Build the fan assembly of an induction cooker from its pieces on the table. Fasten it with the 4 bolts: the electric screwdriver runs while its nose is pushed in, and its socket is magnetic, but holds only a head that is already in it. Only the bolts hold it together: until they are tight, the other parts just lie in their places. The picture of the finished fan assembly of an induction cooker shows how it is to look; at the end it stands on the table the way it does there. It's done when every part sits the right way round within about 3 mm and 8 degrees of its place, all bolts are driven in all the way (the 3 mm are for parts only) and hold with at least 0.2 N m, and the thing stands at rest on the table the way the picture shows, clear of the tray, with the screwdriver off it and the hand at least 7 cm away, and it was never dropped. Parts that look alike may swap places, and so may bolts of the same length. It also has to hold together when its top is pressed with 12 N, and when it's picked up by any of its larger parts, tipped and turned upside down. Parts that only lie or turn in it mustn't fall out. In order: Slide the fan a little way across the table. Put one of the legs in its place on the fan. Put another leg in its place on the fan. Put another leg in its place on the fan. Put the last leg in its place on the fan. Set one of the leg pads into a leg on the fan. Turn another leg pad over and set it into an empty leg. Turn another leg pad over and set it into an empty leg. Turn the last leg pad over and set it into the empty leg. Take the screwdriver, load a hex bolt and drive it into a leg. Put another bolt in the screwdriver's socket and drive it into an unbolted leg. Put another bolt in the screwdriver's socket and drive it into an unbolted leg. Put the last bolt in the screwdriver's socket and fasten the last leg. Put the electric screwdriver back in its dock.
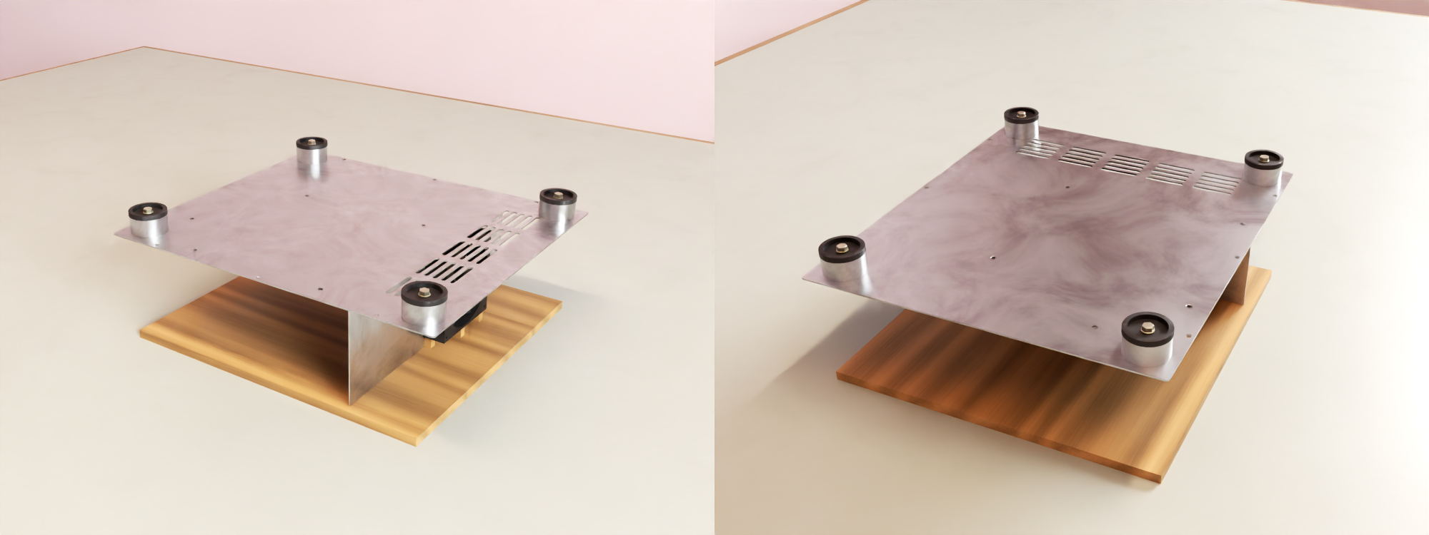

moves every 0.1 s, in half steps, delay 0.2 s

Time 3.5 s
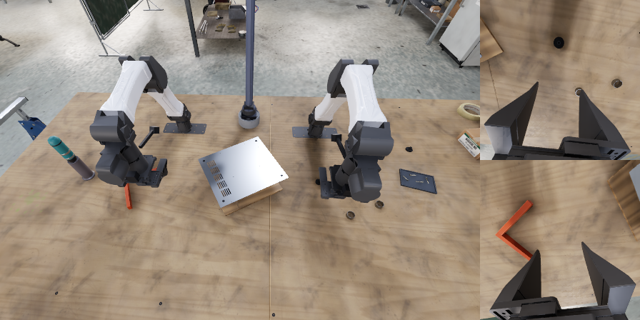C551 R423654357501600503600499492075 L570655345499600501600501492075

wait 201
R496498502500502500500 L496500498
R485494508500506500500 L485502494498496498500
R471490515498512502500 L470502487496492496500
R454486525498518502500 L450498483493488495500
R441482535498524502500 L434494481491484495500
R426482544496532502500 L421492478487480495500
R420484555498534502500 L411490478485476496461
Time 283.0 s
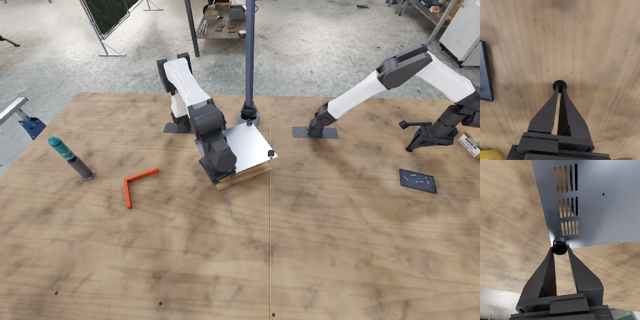C551 R474656357502599489588503547034 L672677402504600498523501597007

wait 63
R500498500500500500500 L500500502500500500500
R498482496498502498500 L500484500498500498500
R498464496495504494500 L494466499496500498500
R502450496493506491500 L486446498494500497500
R502446500490510485500 L475430495487502493500
R504452504488516479500 L457424491477504488500
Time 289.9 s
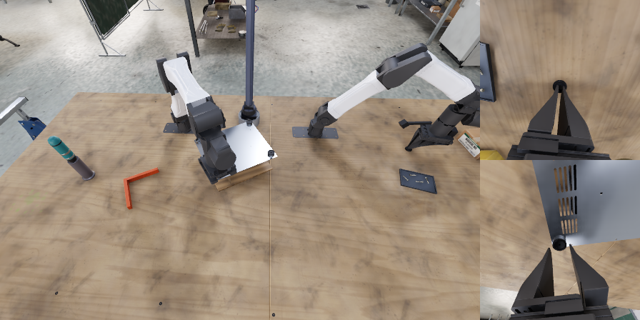C551 R474653357504599488589502546034 L670674402503600497523502597007

R505460508487520475500 L432434481469506489500
R507472509491522471500 L412452467465508492500
R507480511493522469500 L407468456463510494500
R509486511493522469500 L406476452463510496500
R509486511495522468500 L410478446461510496500
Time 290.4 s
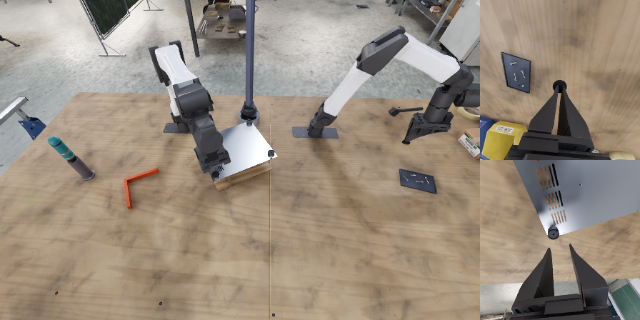C551 R476645358521595479594487532034 L654661396509596472528524593007

R509486511494522466500 L411480441462510498500
R509486511494520464504 L415482437462512502500
R509486511494520464500 L418484433464516504500
R509486509496518464500 L420484430464516506500
R507486509498518464500 L418480431465518508500
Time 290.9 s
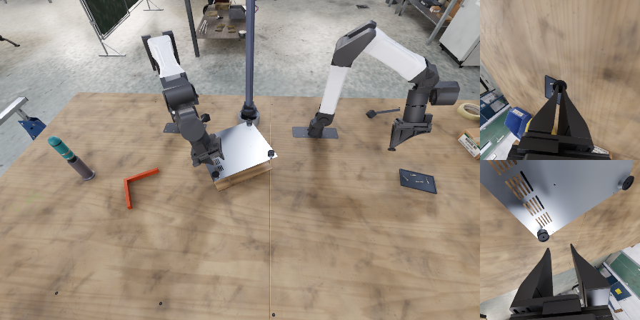C551 R479643360541586469591462517038 L634656382504583444537551578007

R507486509498516464500 L414476433467518512500
R507486511498516464500 L408474436467520514500
R509484513498514462500 L405474442469522513500
R509484513498512462500 L406474448471522515500
R511484513500510462500 L402474452476524517500
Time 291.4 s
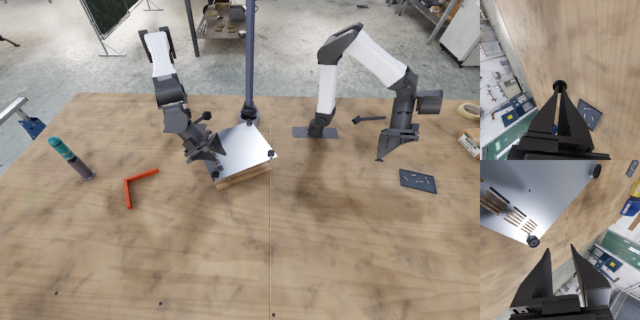C551 R481640362560570462578437506038 L613652367486565425542572555007

R512482515500510462500 L397478457478524517500
R510482515500508460500 L393478463478526517500
R508482517500504460500 L392478468480526518500
R508482517502502462500 L391474476482528520500
R508480521502500462500 L390474486484530520500
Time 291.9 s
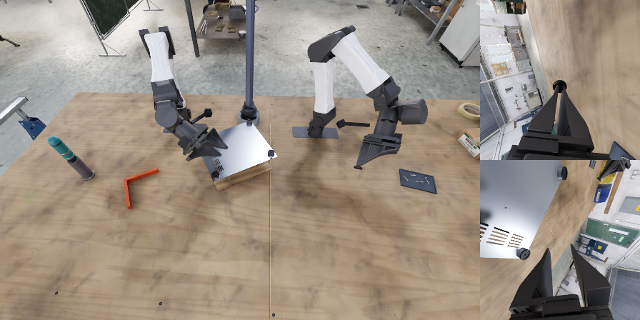C551 R483637365576548456554416501038 L588646357463547420539586532007

R507478523502496462500 L389474496486530520500
R505480528502492462500 L390474504488532519500
R503482530504490461500 L393474512490534521500
R504486534506488463500 L397476519490534521500
R506488534506484467500 L400478527492534521500
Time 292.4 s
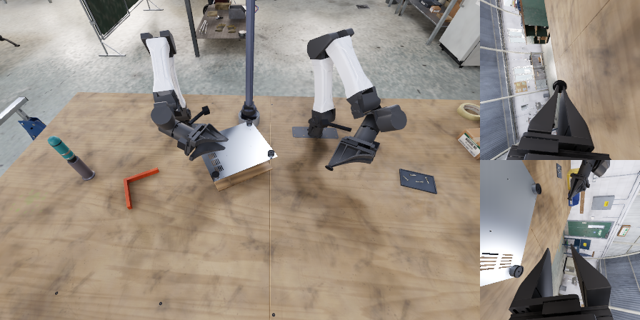C551 R485632370589523460525403500038 L562640356437531429530594514007

R510490535507480473500 L403482533496536521500
R512492535508480477500 L409482536498536518500
R514496533506482483500 L416480539500536518500
R519498530506484485500 L418478545500536518500
R527500523505486489500 L423478547502538516500
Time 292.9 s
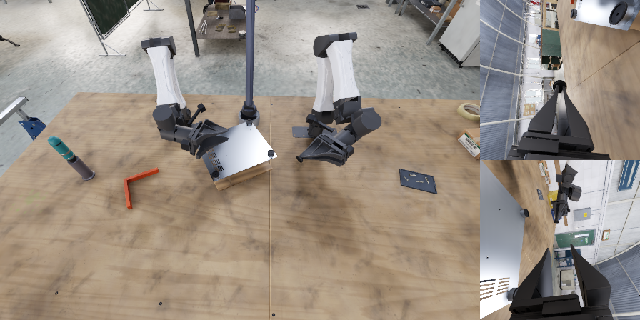C551 R488629378596504473503400498038 L540635362416517448517598504007

R530500515503492494500 L429480546502538514500
R525498507502496496500 L434480543502538514500
R521496504500498498500 L438478543499538512500
R514498500 L442480543501538510500
R512498499500498500500 L444482540501538510500
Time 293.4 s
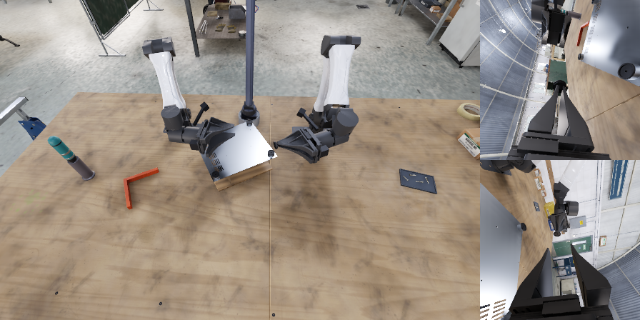C551 R493628381598498479498400497038 L523630373403506476506600501007

R508498497 L446486536501534510500
L447490534501530508500
L447490530499524506500
L450490524498520504500
L458492517500514502500
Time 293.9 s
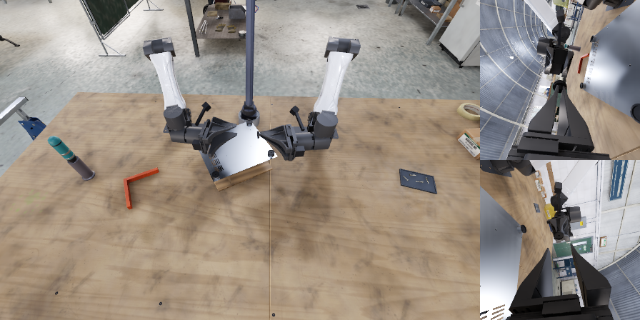C551 R495628381598498480498400497038 L510627381400500501500600502007

R502498498 L465496512500510502500
L473498507500506502500
R502498500 L478498502
R502500500 L484494500
L486494500
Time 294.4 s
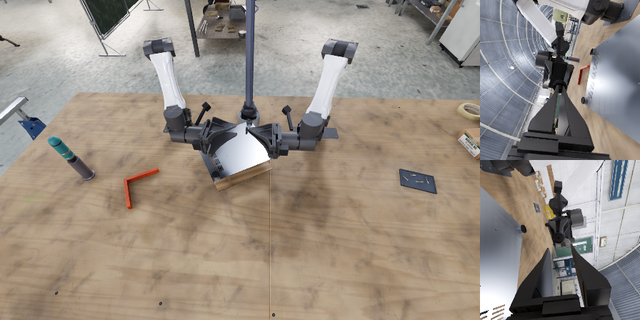C551 R494628381598498480498400497038 L503627384400499509499600502007

hold
hold
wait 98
R504500500
R512498499
R520496498498500498500
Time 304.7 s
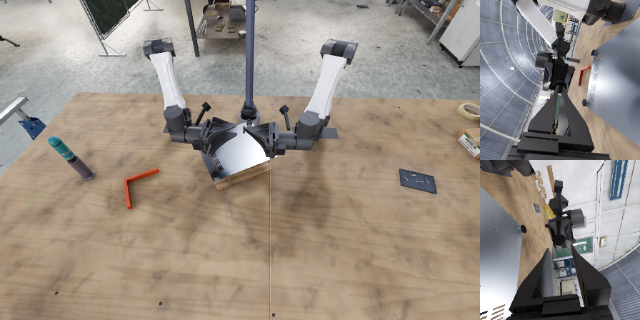C551 R495628381598498480498400497038 L502627385400498509498600502007

R524498495
R522498496
R522496496
R520496496
R515498494
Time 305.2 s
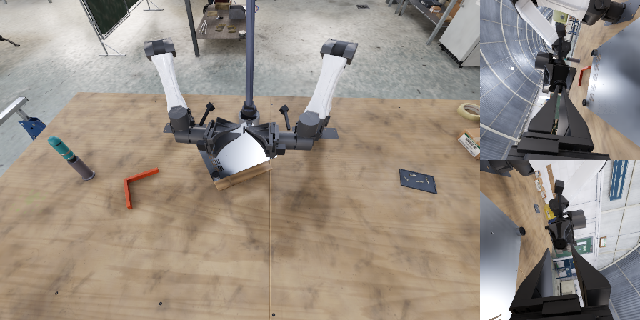C551 R499628381598498480497400497038 L502627385400498509498600502007

R510498495
hold
hold
R504496496498502500485
hold
hold
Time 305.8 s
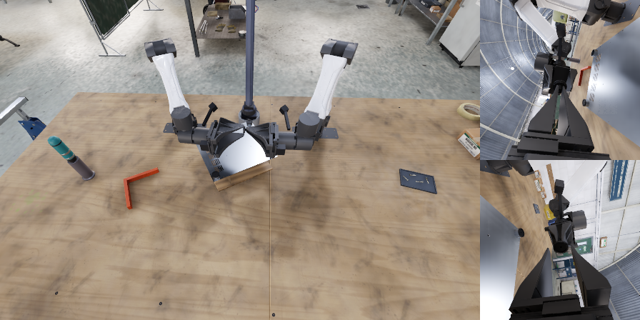C551 R500628381598498480497400497038 L502627385400498509498600502007

hold
hold
R504498498500500500496
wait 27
L498496496500500502515
R502498498 L498498498
R498500498 L498498500500500500500
L500500500
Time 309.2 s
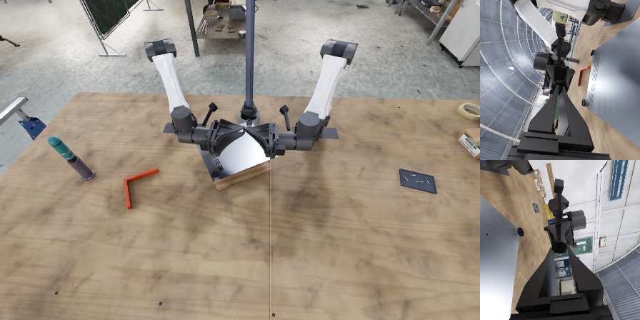C551 R500628380598498480497400498025 L502627385400498509498600503022

R500500502
R490500503 L510498501498500500500
R476502503498502502500 L524498499
R466504502499506506500 L544500495498496498500
R460502500497512512500 L561502487498492496500
